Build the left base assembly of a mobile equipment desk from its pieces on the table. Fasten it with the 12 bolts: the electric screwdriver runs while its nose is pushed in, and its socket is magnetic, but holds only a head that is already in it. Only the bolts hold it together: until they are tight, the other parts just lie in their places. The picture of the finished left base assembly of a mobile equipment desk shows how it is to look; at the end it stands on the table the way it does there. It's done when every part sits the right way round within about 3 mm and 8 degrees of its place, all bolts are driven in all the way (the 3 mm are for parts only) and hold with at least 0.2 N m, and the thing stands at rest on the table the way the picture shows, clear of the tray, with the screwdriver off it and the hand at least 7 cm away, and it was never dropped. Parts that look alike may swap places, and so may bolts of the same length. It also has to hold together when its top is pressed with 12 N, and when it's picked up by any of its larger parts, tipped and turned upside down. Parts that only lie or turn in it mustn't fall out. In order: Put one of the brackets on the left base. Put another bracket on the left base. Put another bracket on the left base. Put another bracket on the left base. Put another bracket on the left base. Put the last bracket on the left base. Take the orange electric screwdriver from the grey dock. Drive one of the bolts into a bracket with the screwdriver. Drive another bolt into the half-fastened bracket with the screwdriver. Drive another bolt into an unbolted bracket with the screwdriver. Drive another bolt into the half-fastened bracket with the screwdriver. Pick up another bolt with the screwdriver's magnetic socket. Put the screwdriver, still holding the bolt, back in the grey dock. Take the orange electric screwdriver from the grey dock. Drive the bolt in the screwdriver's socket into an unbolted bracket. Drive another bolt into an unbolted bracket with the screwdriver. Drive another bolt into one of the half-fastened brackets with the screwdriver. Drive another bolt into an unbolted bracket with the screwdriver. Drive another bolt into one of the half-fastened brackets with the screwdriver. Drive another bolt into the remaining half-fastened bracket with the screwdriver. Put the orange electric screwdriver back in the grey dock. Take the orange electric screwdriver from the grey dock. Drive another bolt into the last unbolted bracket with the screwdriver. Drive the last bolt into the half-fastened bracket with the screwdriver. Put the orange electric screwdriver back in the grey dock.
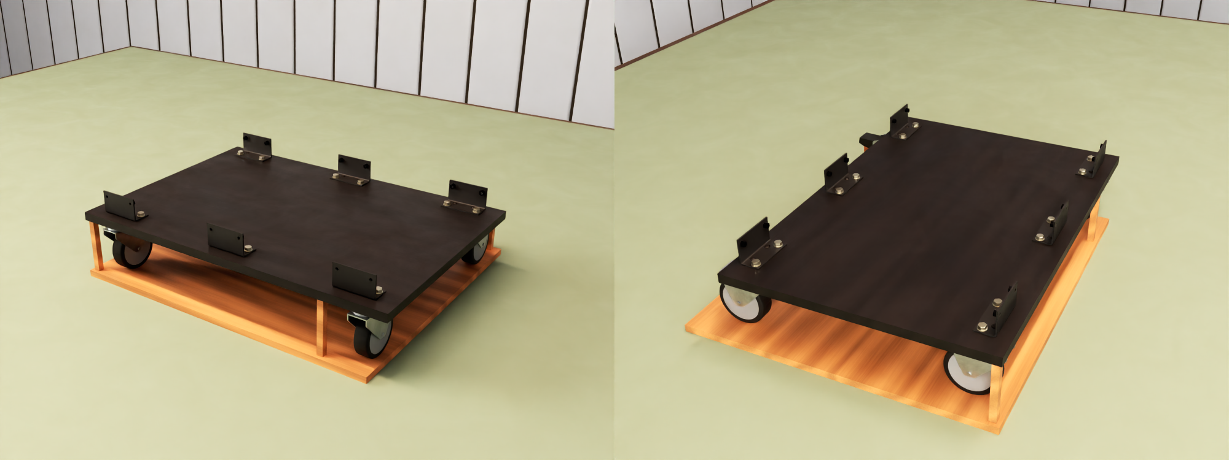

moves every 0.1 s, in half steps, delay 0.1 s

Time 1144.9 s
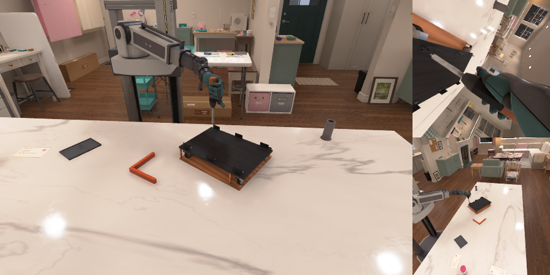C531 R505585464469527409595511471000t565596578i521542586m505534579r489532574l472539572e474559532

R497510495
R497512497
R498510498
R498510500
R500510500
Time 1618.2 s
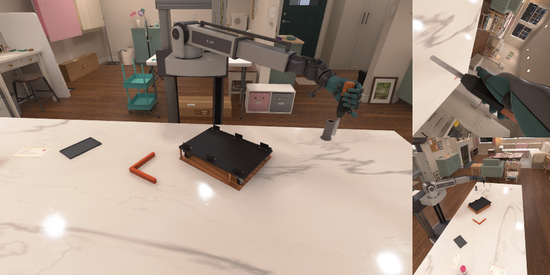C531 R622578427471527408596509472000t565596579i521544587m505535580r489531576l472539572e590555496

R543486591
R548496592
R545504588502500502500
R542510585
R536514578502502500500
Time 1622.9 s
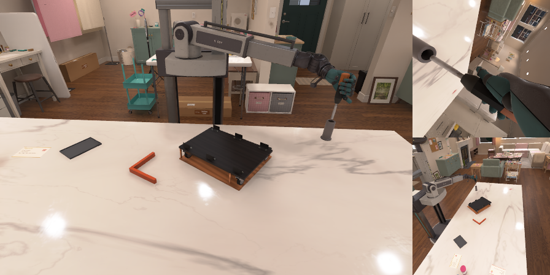C531 R642583469469527409595509471000t565596579i521544587m505535580r489531576l472539572e607559532

R498510498
R498510498
R498510498
R500508498
R500506500
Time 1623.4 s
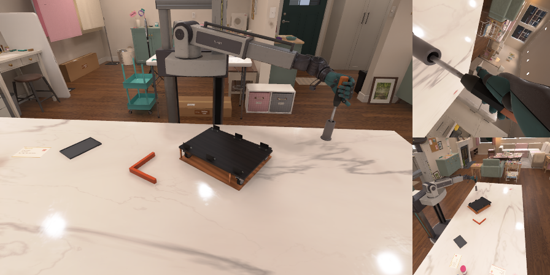C531 R642587469469527409595509471000t565596579i521544587m505535580r489531576l472539572e607562532

hold
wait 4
R498500498
R500506498
R500516498
R498532498
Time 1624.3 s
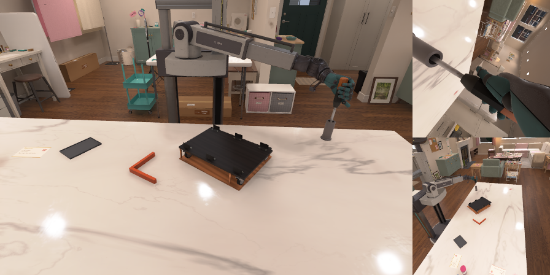C531 R642588469469527409595509471000t565596579i521544587m505535580r489531576l472539572e607563532

R498546498
R498550498
R498546498
R496534499
R495522497502498502500
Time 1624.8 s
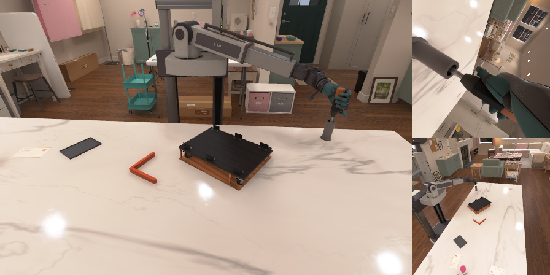C531 R642600469469527409595509471000t565596579i521544587m505535580r489531576l472539572e608574532

hold
hold
hold
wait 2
R500500498
R500502500
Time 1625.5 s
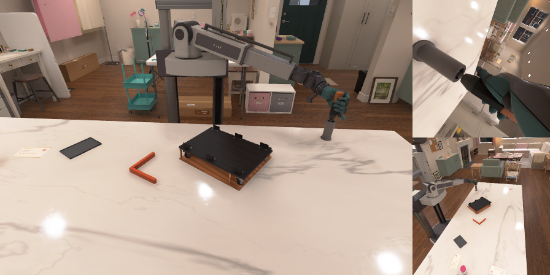C531 R642603469470527409595510472000t565596579i521544587m505535580r489531576l472539572e607576532

R500504500
R500506500
R500508498
R500510498
R500510498
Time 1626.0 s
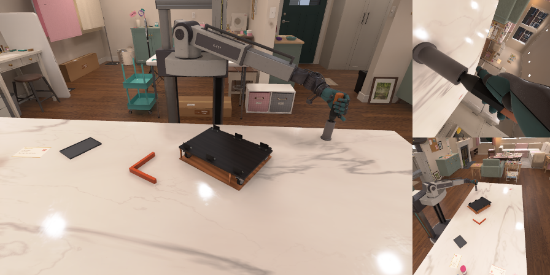C531 R642605469470527409595510471000t565596579i521544587m505535580r489531576l472539572e608578532

R500508500
R498506500
R496506499
R498504498
R498500498
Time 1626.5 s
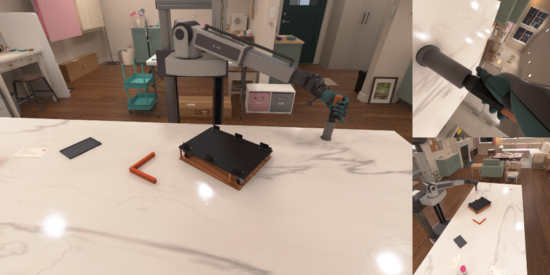C531 R642607469470527409595510472000t565596579i521544587m505535580r489531576l472539572e608580532

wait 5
R498500498i500498494
Ri500503503m500504505r500505507l500503505
Ri501522518m500524524r499523524l498519519
Ri502537521m500550534r498549534l496531522
Ri502533516m500546527l496528516
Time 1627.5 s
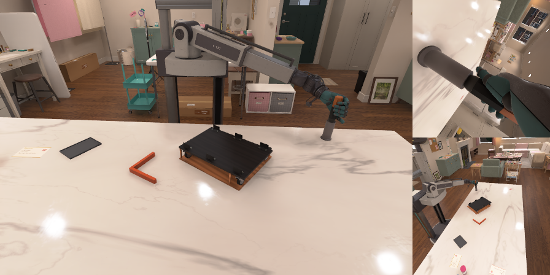C531 R642608470470528409595510472000t565596579i521549593m505541589r489538585l472544579e608580532

Rl498516506
Ri500513502m500516502r499514502l498510502
Ri500508501r499508500
hold
Rm500502500l500502500
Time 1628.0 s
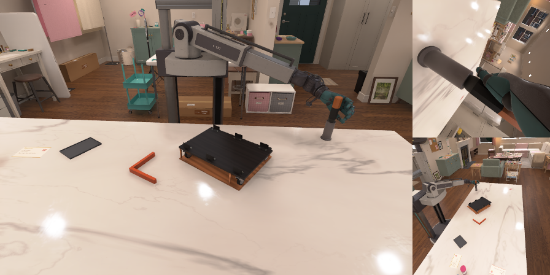C531 R642608469470528409595510472000t564596580i523587610m505591616r486585611l467575596e608580532

hold
Rt500499500
hold
hold
R500500498
R502500500t500500501
